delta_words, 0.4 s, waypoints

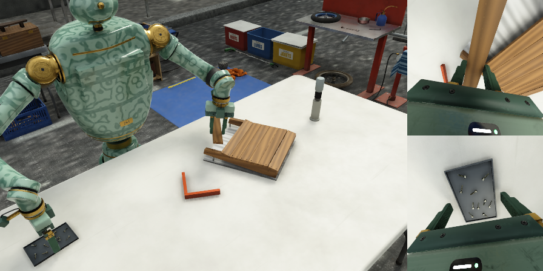R -555 860 707, 1 100 1, -69 0 72, 110. L 10 764 1134, -14 99 -11, 99 14 1, 38. Base. Camera 893, -3 57 82, 100 6 0

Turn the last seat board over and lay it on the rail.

R right 0 L right 12 down 24 away 14 tipaway 4 cw 26 tipright 8 close 10
